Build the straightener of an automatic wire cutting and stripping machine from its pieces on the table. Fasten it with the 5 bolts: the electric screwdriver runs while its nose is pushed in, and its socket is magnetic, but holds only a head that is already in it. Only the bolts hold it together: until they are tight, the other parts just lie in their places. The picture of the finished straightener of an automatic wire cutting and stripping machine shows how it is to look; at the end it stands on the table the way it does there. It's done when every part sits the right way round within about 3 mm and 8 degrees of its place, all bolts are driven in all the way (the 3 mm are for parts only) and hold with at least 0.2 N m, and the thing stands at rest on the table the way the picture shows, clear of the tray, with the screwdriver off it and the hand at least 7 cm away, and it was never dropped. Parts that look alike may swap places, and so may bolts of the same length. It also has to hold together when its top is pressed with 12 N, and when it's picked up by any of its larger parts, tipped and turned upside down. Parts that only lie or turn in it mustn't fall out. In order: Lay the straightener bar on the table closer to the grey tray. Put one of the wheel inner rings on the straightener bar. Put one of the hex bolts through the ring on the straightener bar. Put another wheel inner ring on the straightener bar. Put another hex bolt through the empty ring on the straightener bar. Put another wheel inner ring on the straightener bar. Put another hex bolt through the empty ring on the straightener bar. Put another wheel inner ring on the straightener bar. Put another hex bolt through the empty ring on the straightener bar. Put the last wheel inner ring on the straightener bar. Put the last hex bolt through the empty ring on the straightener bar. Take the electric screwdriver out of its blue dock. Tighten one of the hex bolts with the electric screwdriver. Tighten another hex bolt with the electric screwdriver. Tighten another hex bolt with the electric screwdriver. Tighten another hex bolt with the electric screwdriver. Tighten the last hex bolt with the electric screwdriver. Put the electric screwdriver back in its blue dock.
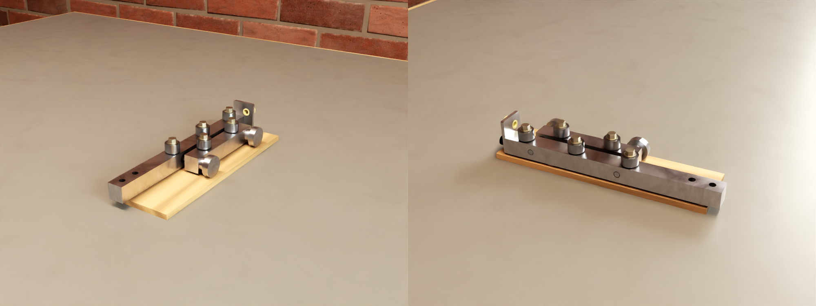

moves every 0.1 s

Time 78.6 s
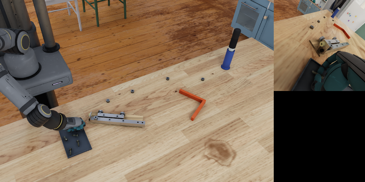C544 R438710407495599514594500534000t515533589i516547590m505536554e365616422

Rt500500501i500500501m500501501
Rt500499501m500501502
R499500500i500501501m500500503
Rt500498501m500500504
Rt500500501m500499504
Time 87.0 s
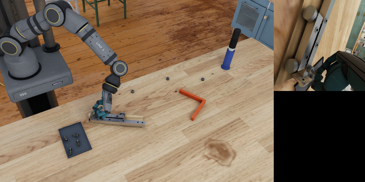C544 R455697416422560483537523410000t515533590i516546591m505538553e423614474

hold
hold
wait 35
R499500498
R499500496500501501500
R499501495
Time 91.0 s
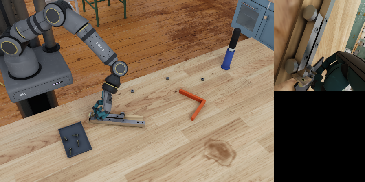C544 R455697416421560484537523410000t515533590i516545591m505538553e423615474

hold
R499501498
R499501498
R499501498
R498501498499500501500
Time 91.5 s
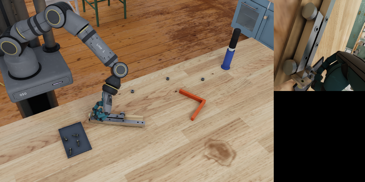C544 R455698415421559484536523410000t515533590i516545591m505538553e424615473

R499501499496500503500
R499501500493500505500
R500501500490500507500
R500500500488500508500
R501500501488500508500i500497498
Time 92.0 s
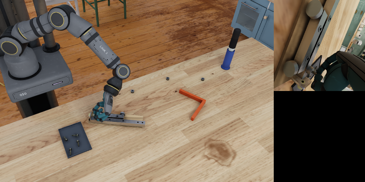C544 R455698415417552479534517408000t515533590i516545591m505538553e426620475

R501501501488500509500
R501501502488500509500
R500502501488500509500
R501502502489499508500
R501502502490499507500
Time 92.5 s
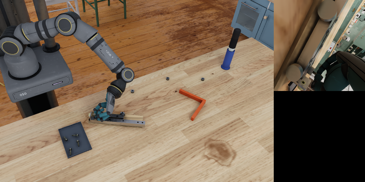C544 R455698415412538472533506406000t515533590i516545591m505538553e430628479

R500503502492500505500
R500503501495500503500
R500503501497500502500
R500503500
hold
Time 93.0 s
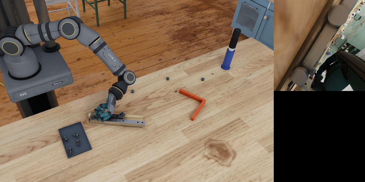C544 R456699416410530469533500406000t515533590i516545591m505538553e431633480

hold
hold
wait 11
R499500500
R498499500i501498499
Rt500501500i500499500
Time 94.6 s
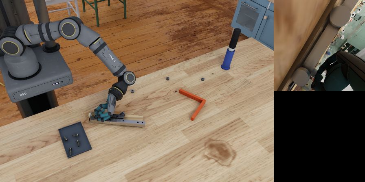C544 R456699416410530468533500406000t515533590i516545591m505538553e431634480

Rt500499500i500501500
Rt500498500i499502500
Rt500497500i500503500
Rm500499502
Rt500498500i500503500m500499505
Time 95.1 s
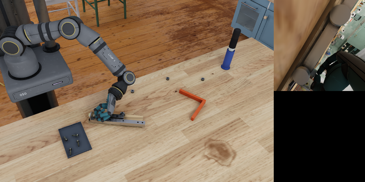C544 R455699416410530468533500406000t515531590i516548591m505538553e431633480

Rt500498500
Rt499497501i499503501m500500505
Ri499503501m500500505
hold
Rt500498500
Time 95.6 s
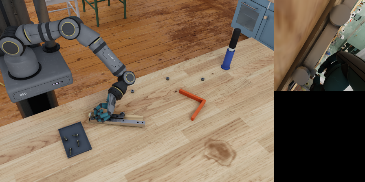C544 R455699416410530468533500406004t514528591i515552592m505536560e431633480

Rt500497500i500502500m500500502
hold
hold
hold
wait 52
R500493500
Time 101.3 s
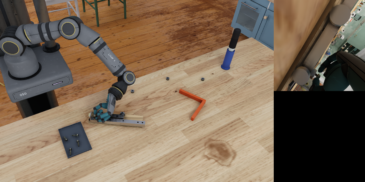C544 R455699416410530468533500406008t514525591i515554592m505536562e431633480

R501486501500500498500
R507480509502501492500
R514479518503503485500t500498500i500502500
R522483529505505477500
R528489535506506472500
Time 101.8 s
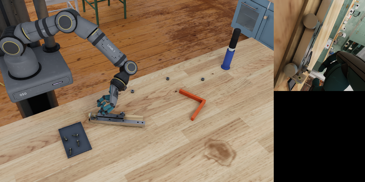C544 R460693422416546472530497405010t514523591i515556592m505536562e429626482

R531495539507506469500
R532500541507506467500t500498500i499501500
R532504542507506467500
R532507543507506467500i500502500
R531509543507506467500t500499500i500502500
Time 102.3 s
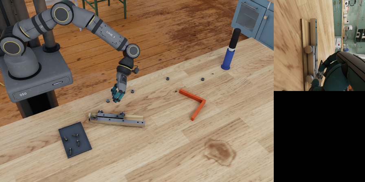C544 R475695440444581485520495402013t514522591i514557592m505536562e426619485

R530510543507506467500t500498500
R530512543507506467500
R529514542507506467500t500499500
R528517540507506469500
R524519534506505472500
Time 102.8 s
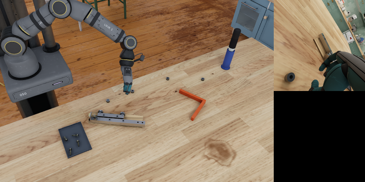C544 R488701458484599496510498401015t514520591i514558592m505536562e422615491

R518520525504504479500
R511518516503502486500
R505512508
hold
hold
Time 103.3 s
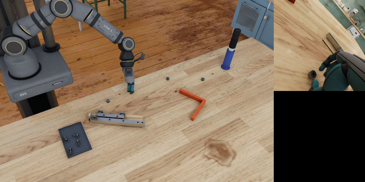C544 R493707464500600500507500400015t514520591i514558592m505536562e422616495

hold
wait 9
Re501499494
R499500499e502497485
Re503496475
Re504496468
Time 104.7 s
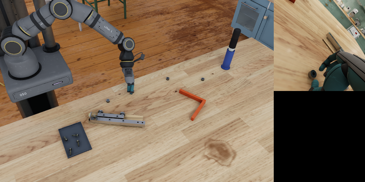C544 R492707463500600500507500400015t514520591i514558592m505536562e423615491

Re504498465
Re504501464
Re503504464
Re503506463
Re503509463
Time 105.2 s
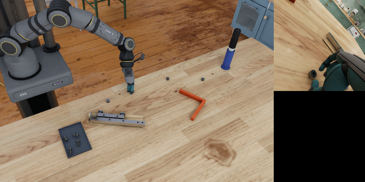C544 R492707464500600500507500400015t514520591i514558592m505536562e424616477

Re503512463
Re502516463
Re502520463
R500499499500500498500t500499500i500501500e501520466
R501499499501500495500
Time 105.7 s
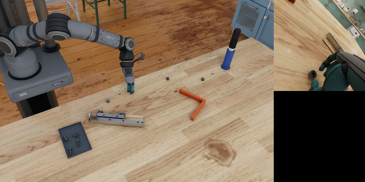C544 R493707463501600500507499400015t514520591i514559592m505536562e425622462

R501500499501500491500
R501501499501500485500
R500502499501500481500
R500502499502500478500
R500502499502500478500e490488493
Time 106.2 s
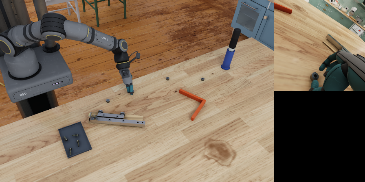C544 R494708463520598501507499400016t514519591i514559592m505536562e422619457

R500502499502500479500
R500502499502500480500
R499502499502500481500e496499491
R499502499502500484500e496511478
R500501499501500488500e497516475
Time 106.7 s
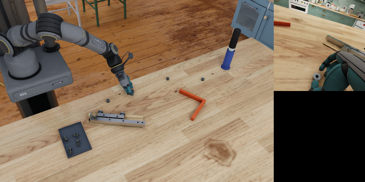C544 R495709463548588504507500400016t514519591i514559592m505536562e419617454

hold
R501499500500500496500e499511488
R500500500500500497500
Re499511488
R499501500500500497500e497520481
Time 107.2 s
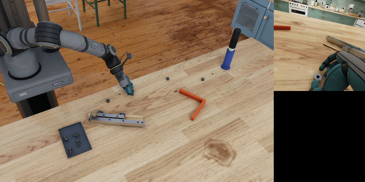C544 R495709463553585504507500400016t514519591i514559592m505536562e419622448

R499502500501499492500e493541465
R500502499501500488500e489555459
R501500498502500484500e486560461
R501499498501501484500e486554471
R501500499501500487500e488542481
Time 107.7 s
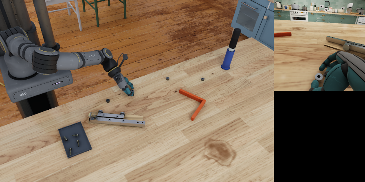C544 R496709463564576505507500400016t514519591i514559592m505536562e415641434

R500500499501500490500e491530489
hold
hold
hold
hold
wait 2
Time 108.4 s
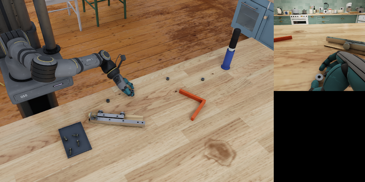C544 R496709463571570506507500400016t514519591i514559592m505536562e413648431

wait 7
R499500500
R499501501499500500500
R500503501
R500503500
R500504499e500506500
R499503499
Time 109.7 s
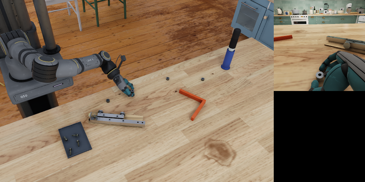C544 R497710464571570505507499400016t514519591i514559592m505536562e413649432

R499503499
R499499499
Rt499500500i499500500
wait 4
Rt500504500i500496500
Rt500502499i500498499
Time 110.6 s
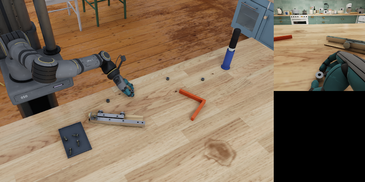C544 R496710463571571505507499400015t514520590i514559592m505536562e413650431

Rt500504499i500496499m500500498
Rt500504499i500497499m500500497
hold
Rm500500497
Rt500502500i500498500m500500497
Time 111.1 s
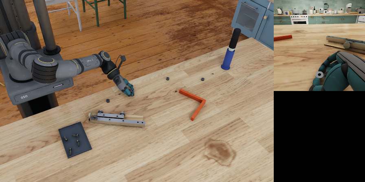C544 R496710463571571505507499400008t514525589i515554591m505536559e413650431

hold
Ri500498500m500500497
Rt500502499i500498499
Ri501497499m500500498
Rt501503499m500501498
hold
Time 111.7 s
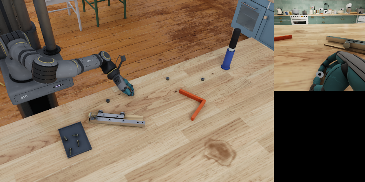C544 R497710463571571505507499400005t514527589i515552591m505537555e413650431

hold
hold
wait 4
R499495499
R500489498499500501500
R502484496495497504500
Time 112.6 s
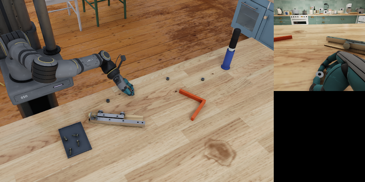C544 R496709463571571505507499400006t515527589i516552591m505538554e413649431

R505482493489494509500
R508485489484491513500
R511487487481490516500
R513490485480489518500
R513492485480488519500
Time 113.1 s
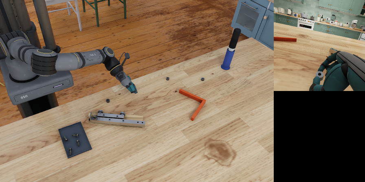C544 R500704459557582496520481404006t515527589i516552591m505538554e414642434

R513493484480488520500
R513494484481488520500e507490510
R513496483481488521500
R513497483482488521500
R512498483482487522500
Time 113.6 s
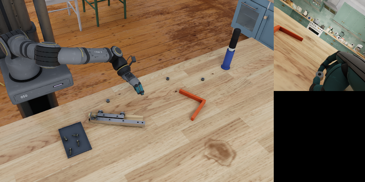C544 R505702452534592479543465417006t515527589i516552591m505538554e417637439

R513498484483487522500
R512498484483487522500
R513499484484487522500
R512500484485487522500
R512501485485487523500e509506512
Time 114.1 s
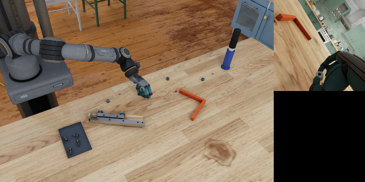C544 R509702446512592463566465434006t515527589i516552591m505538554e421636444

R513501485486487523500
R512502484486486523500
R513502484487486523500
R512504485487485523500
R511505485488486523500
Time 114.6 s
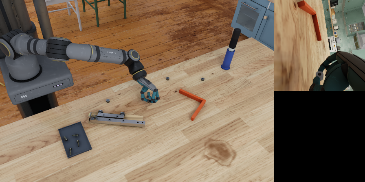C544 R514703438490582444588481456006t515527589i516552591m505538554e425639450

R510507486489486521500
R508509489491488518500
R506512492494491513500
R503510495496494507500
R501507498498497503500
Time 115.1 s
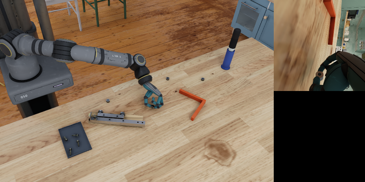C544 R517707434481572433596498471006t515527589i516552591m505538554e428644454

hold
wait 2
R499499499
hold
R499500499
R499501500
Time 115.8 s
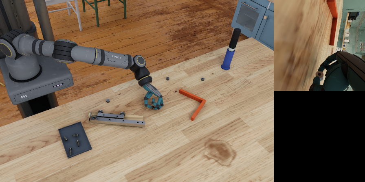C544 R517708434481570431596499473006t515527589i516552591m505538554e428645454

R500503500
R500503500
R500503499
R499502500
R499502500
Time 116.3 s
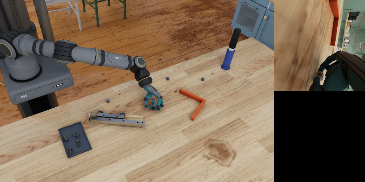C544 R517709434481570432596499473006t515527589i516552591m505538554e428645455

R499502500
R499502500
R499502499
R499499499
hold
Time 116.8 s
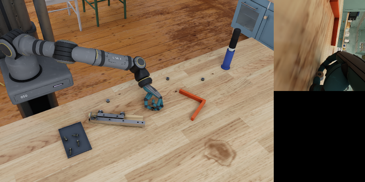C544 R517710434482570431596499473005t515527589i515552590m505538554e428646455

hold
hold
hold
hold
R500499500t500502500
Rt500501500i500499500
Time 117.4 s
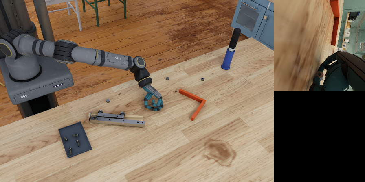C544 R517710434481570432596499473006t515527589i516552591m505538554e428645455

Rt500499500i500501500
Rt500498500i500502500
Rt500498500
hold
Rt500497500i500502500
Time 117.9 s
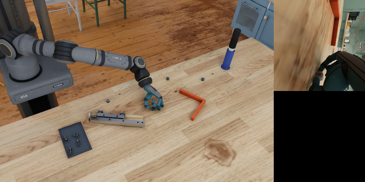C544 R517710434481570432596499473008t515525590i515554591m505538554e428646455

Rt499496500i499504500m500499503
Rt500496500m500500505
Rt500497501i499503501m500500505
Rt500498501m500500505
Rm500499504
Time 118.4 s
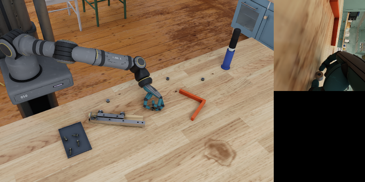C544 R517710434481570432596499473015t514521590i514558591m505537559e428646455

hold
Ri500501500
Rt500499500
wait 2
R499499499501500500500
R499499499504500499500
R499499499508500498500
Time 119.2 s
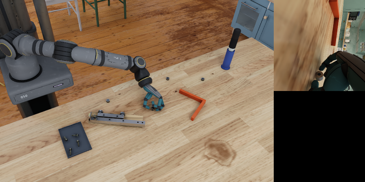C544 R517710434482572433596499473016t514519590i514559592m505536562e428645454

R499499498515500496500
R499498498521500494500
R499498497527500492500
R498497497530500491500
R499497497529500492500
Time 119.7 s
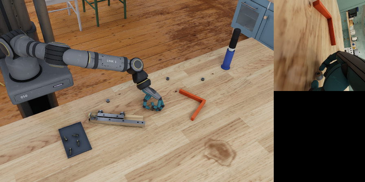C544 R517710434489591459596499472016t514519590i514559592m505536562e423642445

R498497498526500493500
R499498498522500494500
R499499498519500494500
R499499498517500495500
R499499499515500495500e489510485
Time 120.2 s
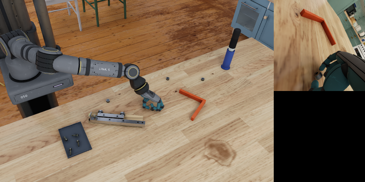C544 R518710435496599485596500472016t514519590i514559592m505536562e417643437

R499499499514500496500
R499499498514500496500
R499499498514500496500
R499499498514500496500
R499499499515500495500
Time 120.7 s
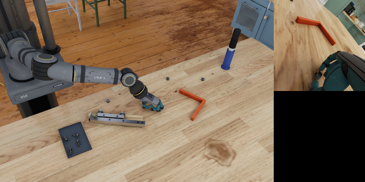C544 R518710435502600507596500472016t514519590i514559592m505536562e413647432

R499499499516500495500
R499499498519500494500
R499500498522500494500
R499501498526500493500
R499501498530500491500
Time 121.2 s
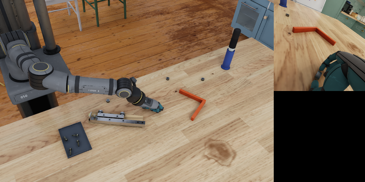C544 R518710436510593535596500472016t514519590i514559592m505536562e409654428

R499500498531500491500
R498500497530500491500
R498500498525500492500
R498501498519500494500
R499500498511500496500
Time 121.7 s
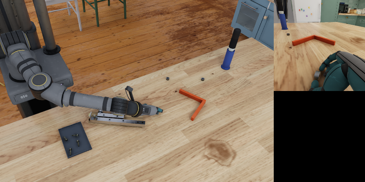C544 R518709436518574564596500472016t514519590i514559592m505536562e407667428

R499500499
R500499500502500499500
R499500500
hold
hold
hold
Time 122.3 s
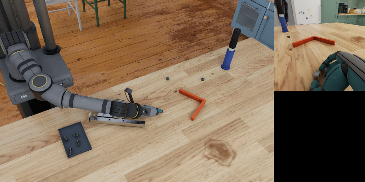C544 R518709436520571568596500472016t514519590i514559592m505536562e407669428

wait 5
R500499500
R501500501
R502501501
R501502501
R500503500
R500503500
